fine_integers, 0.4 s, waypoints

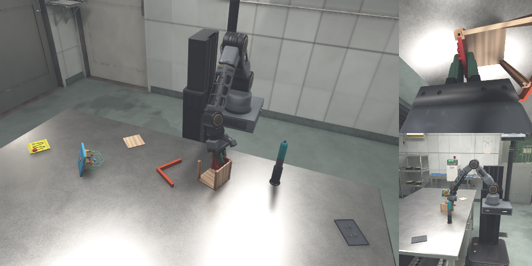R 98 -443 86, 32 -12 -94, -35 -94 0, 12. Base. Camera 321 -1443 872, -26 80 -54, 94 34 5
9782,-44345,8635,29823,-5437,5199,1214,0,0,0

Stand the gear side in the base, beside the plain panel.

9676,-44400,8141,29797,-5401,5197,2316,11,-1,0
